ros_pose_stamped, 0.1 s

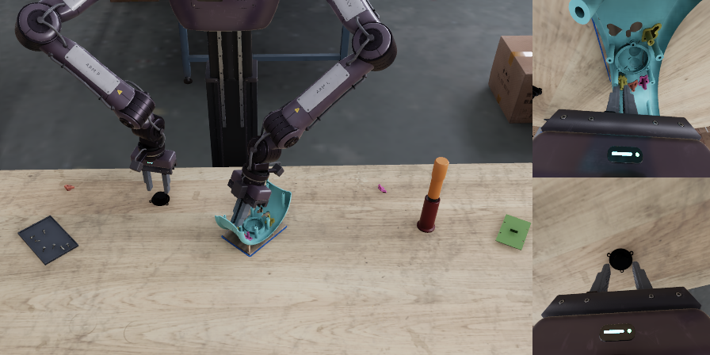R 322 -195 48, 1 1 -100, -24 -97 -1, 40. L 463 27 57, 29 -34 -90, 80 60 3, 6. Base. Camera 1567 87 1176, -75 1 -66, 1 100 0
right_pose: {position: {x: 0.3220, y: -0.1946, z: 0.0481}, orientation: {x: -0.993, y: 0.121, z: -0.003, w: 0.003}}
right_gripper: {position: 0.0399}
left_pose: {position: {x: 0.4633, y: 0.0271, z: 0.0575}, orientation: {x: 0.437, y: 0.870, z: -0.090, w: 0.209}}
left_gripper: {position: 0.0058}
base: {forward: 0.0000, left: 0.0000, turn_left: 0.000}

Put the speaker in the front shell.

right_pose: {position: {x: 0.3220, y: -0.1944, z: 0.0482}, orientation: {x: -0.993, y: 0.121, z: -0.003, w: 0.003}}
left_pose: {position: {x: 0.4630, y: 0.0266, z: 0.0568}, orientation: {x: 0.438, y: 0.872, z: -0.087, w: 0.201}}
left_gripper: {position: 0.0000}
